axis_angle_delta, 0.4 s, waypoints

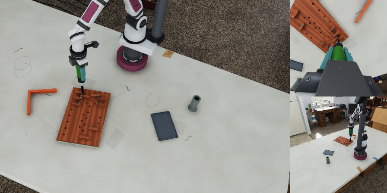R 327 -123 163, 0 0 -100, -56 -83 0, 34. Camera 1062 356 1255, -56 -13 -82, -37 92 11

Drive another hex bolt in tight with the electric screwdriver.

position: 0.0 0.0 0.2; rotation: -0.99 -0.10 -0.01 0.3; gripper: 0.0
